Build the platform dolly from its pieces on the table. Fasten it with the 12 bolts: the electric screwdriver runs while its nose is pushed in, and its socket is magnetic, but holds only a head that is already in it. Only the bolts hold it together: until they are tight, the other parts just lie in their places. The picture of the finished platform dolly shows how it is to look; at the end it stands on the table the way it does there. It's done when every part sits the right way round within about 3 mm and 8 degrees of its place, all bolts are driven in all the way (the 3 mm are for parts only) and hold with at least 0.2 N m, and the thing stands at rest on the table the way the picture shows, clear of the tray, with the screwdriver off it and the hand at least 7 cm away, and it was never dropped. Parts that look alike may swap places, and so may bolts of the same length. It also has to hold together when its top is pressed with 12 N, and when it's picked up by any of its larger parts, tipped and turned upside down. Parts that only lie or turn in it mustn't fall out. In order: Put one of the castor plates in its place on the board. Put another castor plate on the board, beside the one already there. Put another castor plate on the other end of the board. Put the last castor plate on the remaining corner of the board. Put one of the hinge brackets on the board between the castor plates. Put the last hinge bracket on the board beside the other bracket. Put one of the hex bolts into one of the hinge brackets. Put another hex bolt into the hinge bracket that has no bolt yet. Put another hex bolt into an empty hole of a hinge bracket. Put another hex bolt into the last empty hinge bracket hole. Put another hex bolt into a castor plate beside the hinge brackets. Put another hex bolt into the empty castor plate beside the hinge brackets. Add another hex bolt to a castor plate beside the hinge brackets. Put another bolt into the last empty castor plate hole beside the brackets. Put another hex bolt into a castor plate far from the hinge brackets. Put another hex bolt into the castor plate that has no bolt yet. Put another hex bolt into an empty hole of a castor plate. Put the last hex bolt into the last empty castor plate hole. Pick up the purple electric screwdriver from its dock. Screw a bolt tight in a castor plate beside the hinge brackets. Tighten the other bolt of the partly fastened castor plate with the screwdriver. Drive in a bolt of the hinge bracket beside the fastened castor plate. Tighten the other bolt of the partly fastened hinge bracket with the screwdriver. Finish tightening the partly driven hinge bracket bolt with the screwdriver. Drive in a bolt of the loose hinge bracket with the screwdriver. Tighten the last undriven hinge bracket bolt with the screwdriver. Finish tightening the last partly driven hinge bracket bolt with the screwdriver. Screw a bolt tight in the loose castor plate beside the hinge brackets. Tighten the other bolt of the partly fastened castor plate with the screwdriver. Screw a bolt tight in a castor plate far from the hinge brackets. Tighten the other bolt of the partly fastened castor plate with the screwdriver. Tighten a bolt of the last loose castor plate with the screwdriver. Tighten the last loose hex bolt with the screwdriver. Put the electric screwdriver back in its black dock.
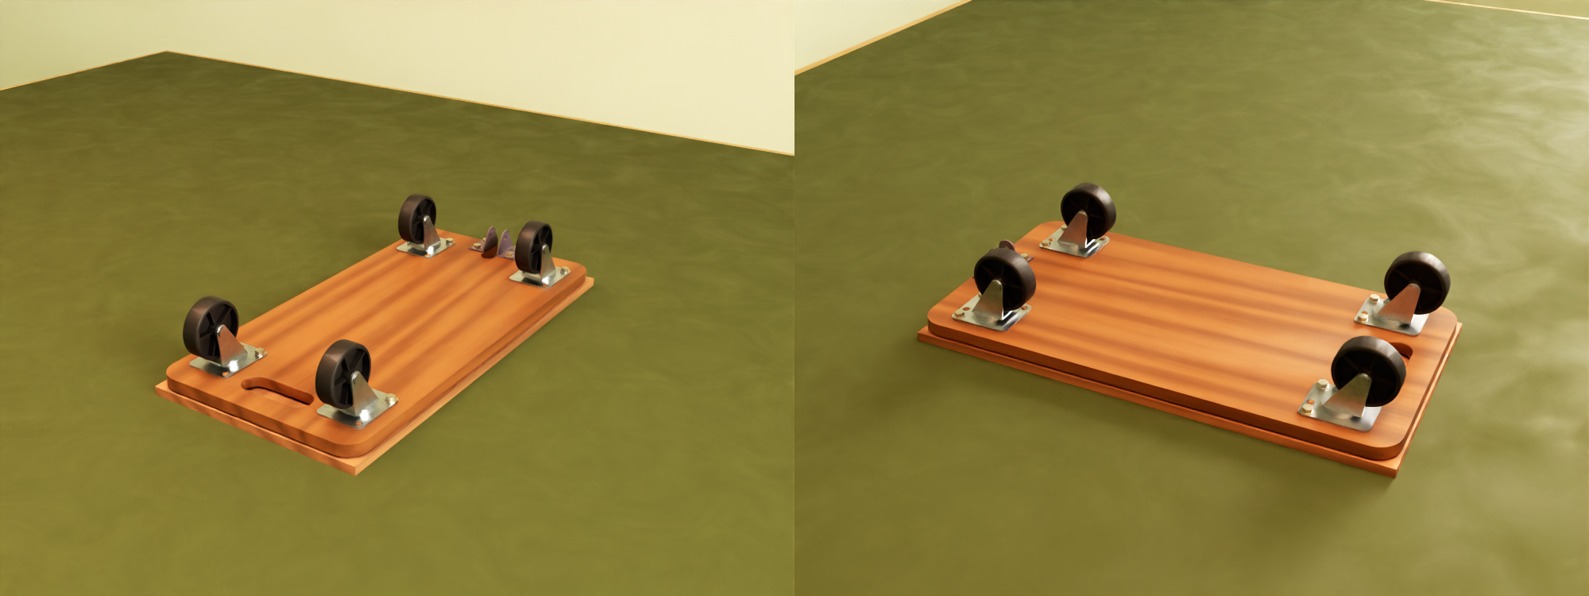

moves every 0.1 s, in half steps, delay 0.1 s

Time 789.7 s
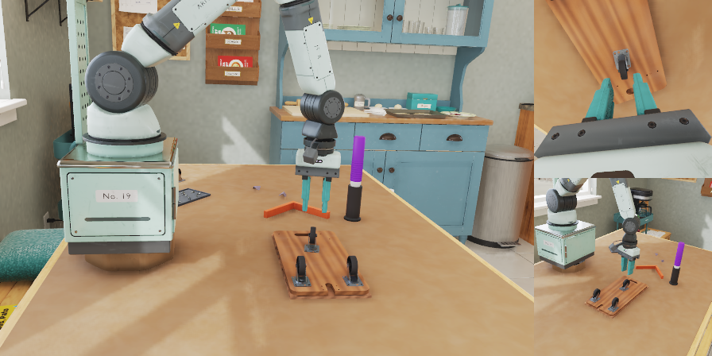C516 R531595507500600499401500512032e499464493

R501546506
R500544504
R501538502
R503526501
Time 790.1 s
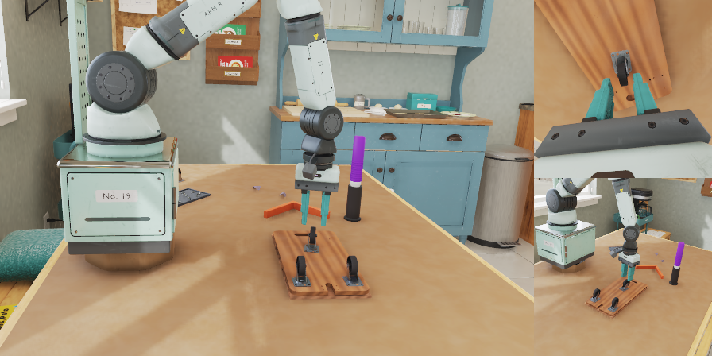C516 R531604508500600500401500512032e504470496

R502516499
R500506500
R500502500
hold
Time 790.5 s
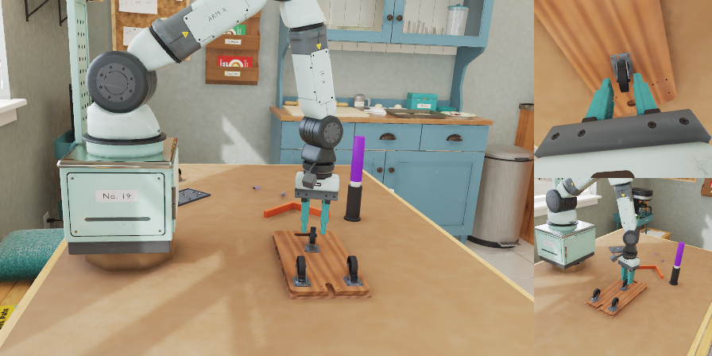C516 R532607508500600499401500512032e506472497

R500500500500500500468
hold
hold
hold
hold
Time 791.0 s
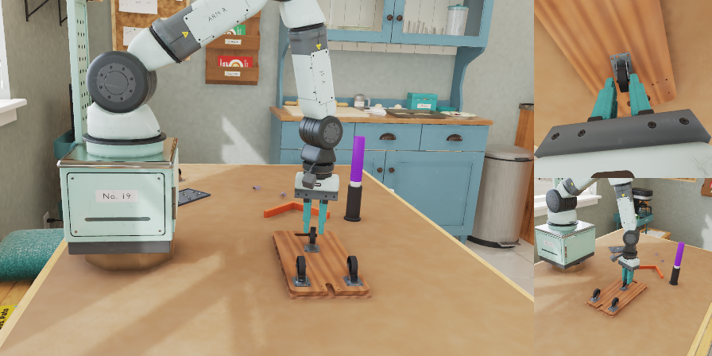C516 R532607508500600499401500512012e506472497

hold
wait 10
R500492500
R497480504500498500500
R486468518500494500500
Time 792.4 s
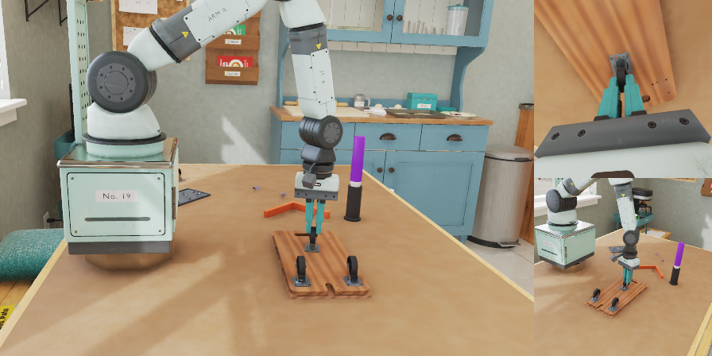C516 R531606508500600499401500512011e505471497

R472462534500488500500
R455468550500482500500
R441480562500476500500
R442496559501476502500
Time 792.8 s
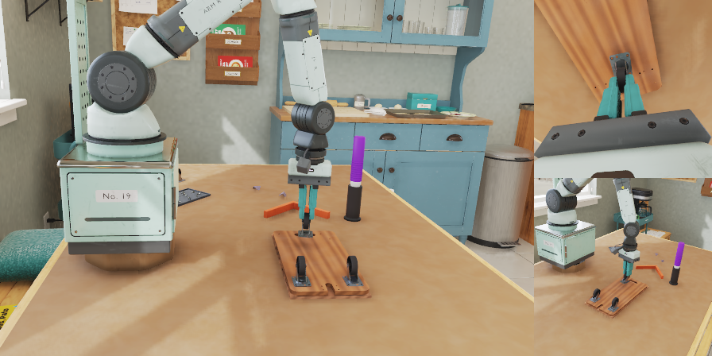C516 R524599517500600500400500502011e498464504

R454506547501482502500
R470508530500488500500
hold
hold
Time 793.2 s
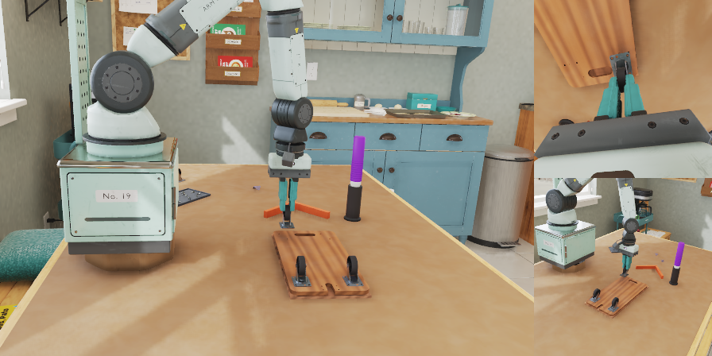C516 R516600525500600499401500489011e496463511

R500500500
hold
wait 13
R500504500
R500512500
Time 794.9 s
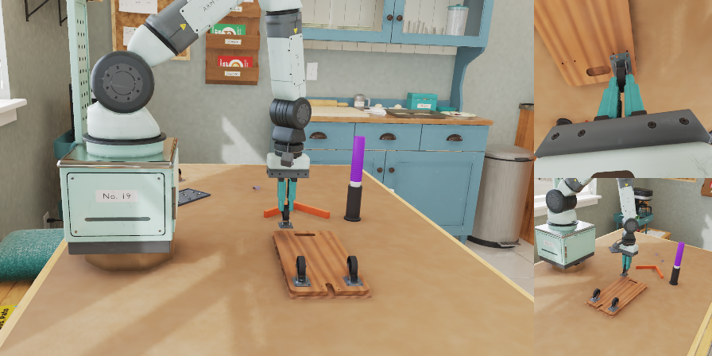C516 R516601525500600500401500489011e496464511

R501520502497500499500
R500524500
R500522500497500499500
R500516500
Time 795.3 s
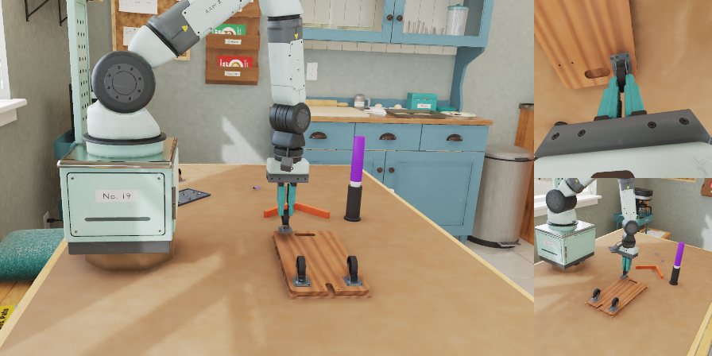C516 R516605525500600498401500489011e498467515

R500510500
hold
R500502500
hold
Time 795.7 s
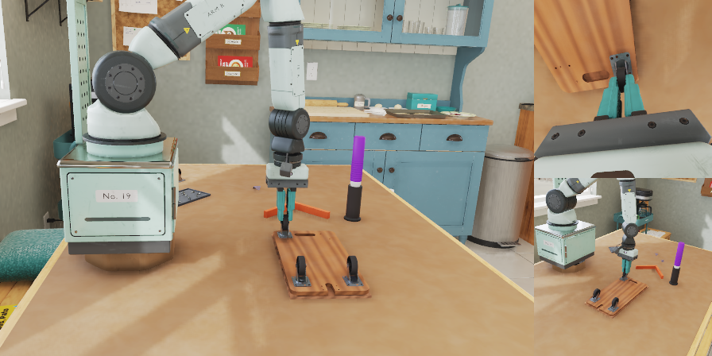C516 R516607525501600498401500489011e499468516

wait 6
R500502500
R500504500
hold
R501502502
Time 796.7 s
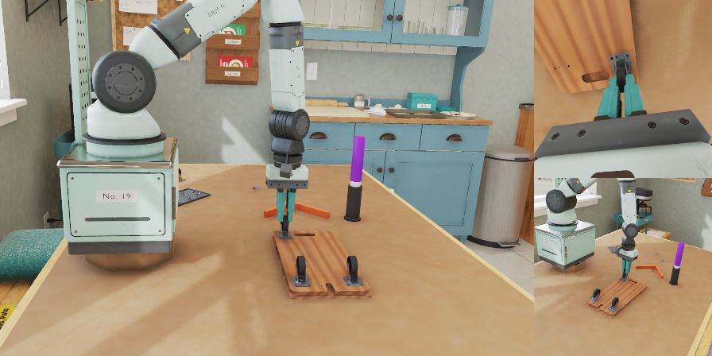C516 R516607525501600498401500489011e499469516

R501502502
R500504500
hold
hold
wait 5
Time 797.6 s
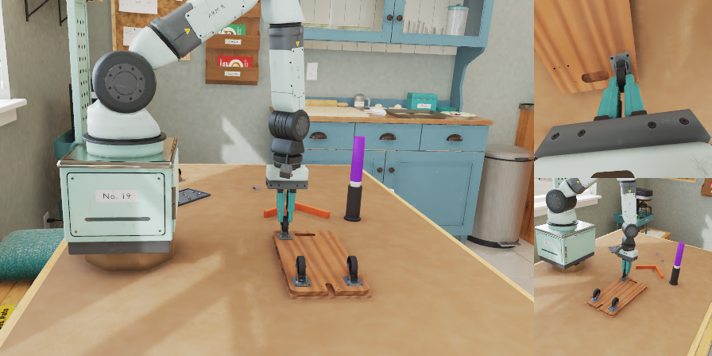C516 R516607526501600498401500489011e499469516

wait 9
R500504500500500500516
hold
hold
hold
hold
hold
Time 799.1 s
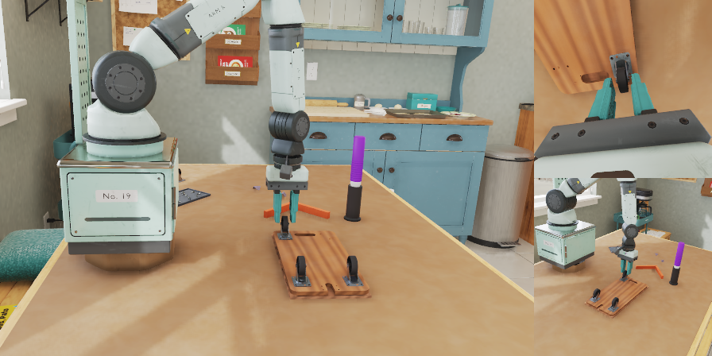C516 R516608526501600498401500489027e500470517

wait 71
R500492500
R499482503
R499466512500496500500
R500450527500486500500
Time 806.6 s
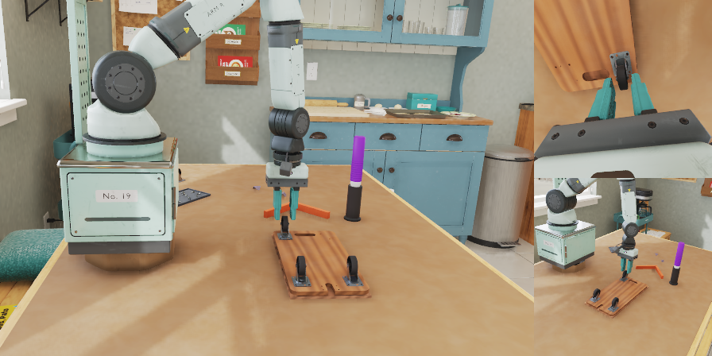C516 R515604526501600498401500489027e497467515

R504444549500472500500
R505450575500460500500
R501464590501452502505
R497472599501446502500
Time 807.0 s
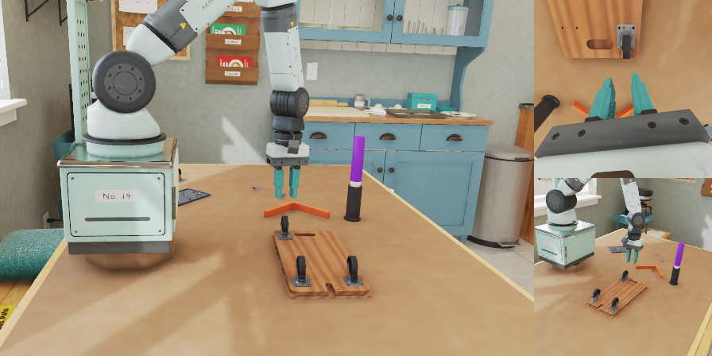C516 R516594541501600498407500462027e492461515

R491480597500446500500
R484484601500446500500
R480486601501448502500
R475488601501450502500
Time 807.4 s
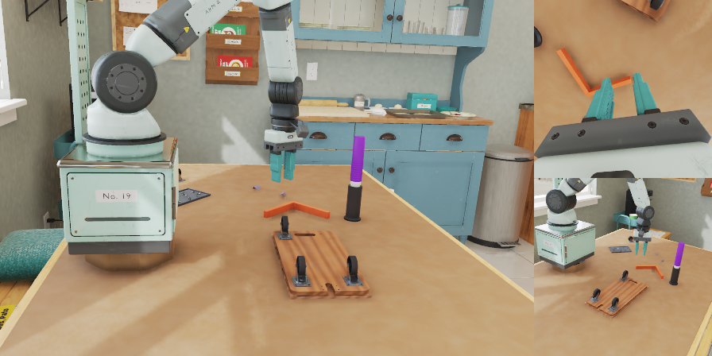C516 R513589565501600498433499426032e492464521

R468490600500450500500
R458490598500450500500
R453492591500452500500
R451494592502452499500
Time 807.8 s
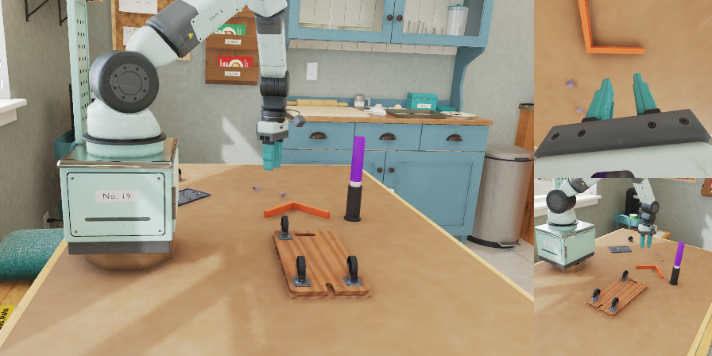C516 R505588583501600498460499409032e491468531

R449500593503452501500
R444502591501452502500
R438502588500454500500
R439500580500456500500
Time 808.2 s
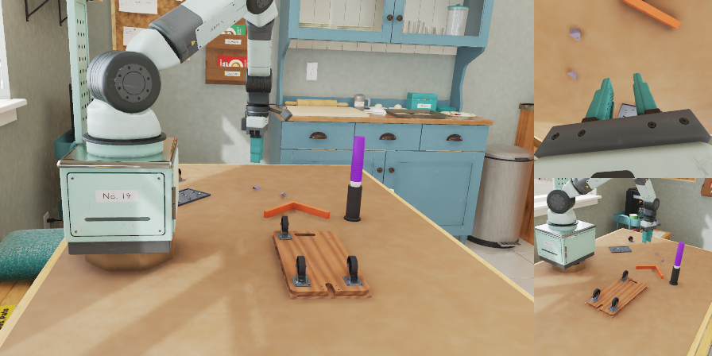C516 R493588602501600499494499400032e489475542

R435502578500456500500
R433504577500456500500
R429506574501458502500
R423506575501456502500
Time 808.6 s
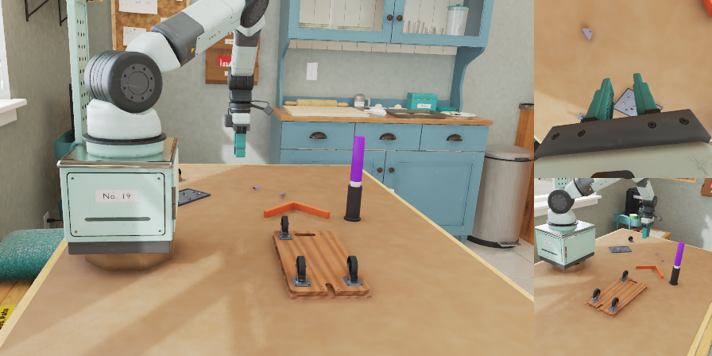C516 R479588618501600499526499403032e484482553

R420508569502456499500
R418512564502458499500
R414514561500460500500
R411514556500460500500
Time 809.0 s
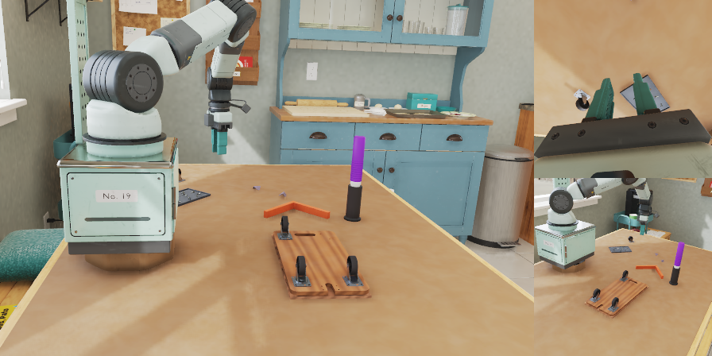C516 R462591632501600499554499416032e475490564

R406514554501460502500
R407516547501462502500
R409522542502462499500
R409530537502462499500
